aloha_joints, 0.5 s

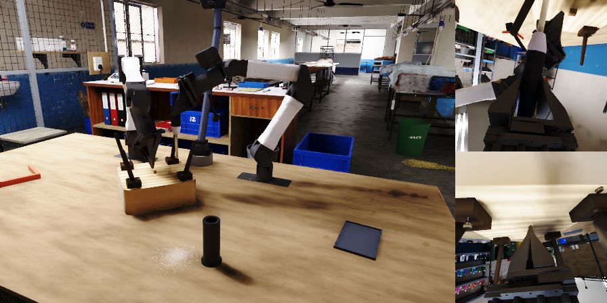R joints 44 4 111 28 79 -14, 328 -10 857, 29 54 -79, -88 47 0, 0. L joints 56 -31 116 31 90 1, 239 31 1023, 50 -74 -44, 83 56 -1, 33. Camera 1135 604 1220, -88 -37 -30, -39 92 2
[0.986, -0.544, 2.033, 0.537, 1.578, 0.018, 0.44, 0.772, 0.068, 1.943, 0.497, 1.385, -0.246, 0.00]

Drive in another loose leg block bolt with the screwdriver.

[0.985, -0.544, 2.035, 0.536, 1.578, 0.018, 0.31, 0.772, 0.068, 1.943, 0.497, 1.385, -0.246, 0.00]
